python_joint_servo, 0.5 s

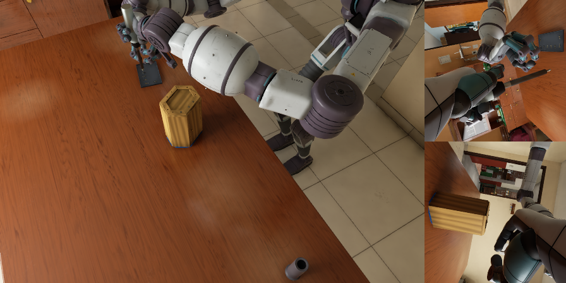R joints 63 37 -17 96 111 -68 -124, 791 -155 245, 70 62 -36, -60 78 17, 0, tips 24 43 133, 27 73 135, 9 54 92. L joints 119 31 -83 91 -73 31 84, 865 -122 392, 79 -44 -42, 51 86 7, 0, tips 84 -118 98, 31 -44 90, 7 -40 74. Torso joints 412. Base. Camera 962 710 1008, -26 -49 -83, -89 46 1
right.servo_j([1.102, 0.644, -0.301, 1.673, 1.933, -1.193, -2.168])
right.gripper.move(0.000)
right.move_thumb(0.024, 0.043, 0.133)
right.move_index(0.027, 0.073, 0.135)
right.move_middle(0.009, 0.054, 0.092)
left.servo_j([2.084, 0.547, -1.448, 1.590, -1.266, 0.540, 1.461])
left.gripper.move(0.000)
left.move_thumb(0.084, -0.118, 0.098)
left.move_index(0.031, -0.044, 0.090)
left.move_middle(0.007, -0.040, 0.074)
torso.move(0.412)
base.move(0.000, 0.000, 0.000)

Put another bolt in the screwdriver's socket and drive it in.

right.servo_j([1.203, 0.715, -0.445, 1.715, 1.819, -1.194, -1.721])
right.move_thumb(0.024, 0.044, 0.133)
right.move_index(0.027, 0.074, 0.135)
right.move_middle(0.009, 0.054, 0.093)
left.servo_j([2.005, 0.747, -1.369, 1.702, -1.172, 0.611, 1.314])
left.move_thumb(0.083, -0.118, 0.098)
left.move_index(0.031, -0.044, 0.084)
left.move_middle(0.007, -0.045, 0.070)
torso.move(0.414)
